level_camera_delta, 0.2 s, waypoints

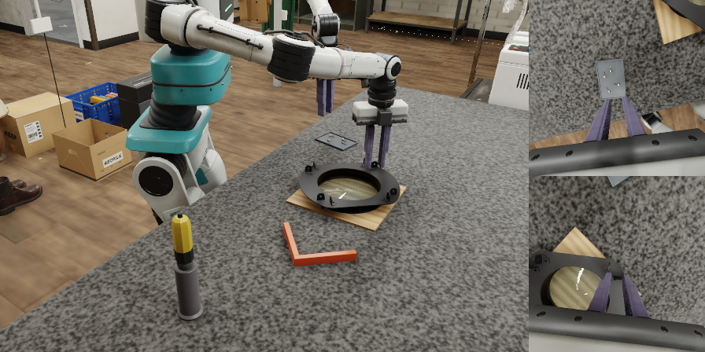R 293 584 1105, 2 100 -2, 99 -2 11, 25. L 188 539 1365, 4 100 3, -69 5 -73, 24. Base. Camera 1400, 0 49 87, 100 0 0

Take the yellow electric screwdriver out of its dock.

R501495500500500501500 L500500500500499500500 B500500500
